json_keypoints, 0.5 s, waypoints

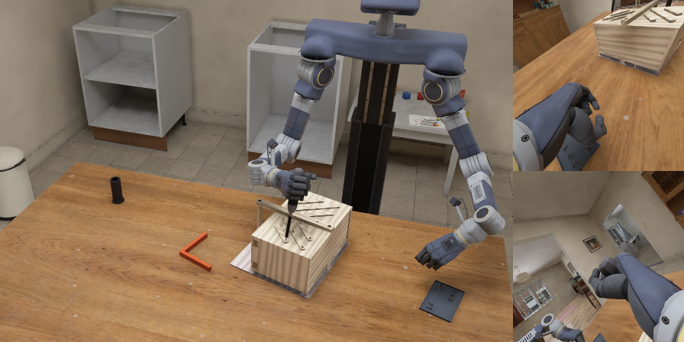R 535 -100 349, -2 100 -1, 92 2 39, 0, tips 35 64 103, 20 38 67, 6 37 67, -9 33 63, -22 31 61. L 459 243 87, -30 -29 -91, -71 71 0, 4, tips 18 -34 106, 18 -61 108, 6 -44 74, -10 -40 66, -22 -39 60. Base. Camera 1864 80 1230, -81 -23 -53, -28 96 2
{"right": {"points": [537.7, -220.2, 350.5, 525.9, -100.5, 345.4, 544.3, -100.0, 353.3], "thumb": [35.0, 63.9, 102.7], "index": [20.1, 37.9, 67.3], "middle": [5.5, 36.6, 67.3], "ring": [-9.3, 32.8, 63.0], "little": [-22.0, 31.0, 60.6]}, "left": {"points": [494.9, 278.0, 196.2, 451.1, 251.1, 87.1, 467.8, 234.4, 87.0], "thumb": [17.9, -33.6, 106.0], "index": [18.3, -60.7, 108.3], "middle": [6.1, -43.8, 73.8], "ring": [-9.7, -39.8, 65.7], "little": [-21.5, -38.8, 59.6]}, "base": [0.0, 0.0, 0.000]}

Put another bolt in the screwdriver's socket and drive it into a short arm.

{"right": {"points": [559.6, -224.6, 353.4, 547.4, -104.8, 352.2, 566.5, -104.4, 358.0], "thumb": [34.1, 64.4, 102.2], "index": [21.0, 45.0, 59.8], "middle": [5.2, 44.5, 60.4], "ring": [-10.4, 43.7, 53.1], "little": [-21.9, 42.0, 46.7]}, "left": {"points": [494.6, 278.0, 196.3, 450.8, 251.1, 87.2, 467.7, 234.3, 87.2], "thumb": [17.9, -33.7, 106.9], "index": [18.2, -60.5, 108.5], "middle": [6.0, -43.9, 74.0], "little": [-21.4, -38.8, 59.7]}}
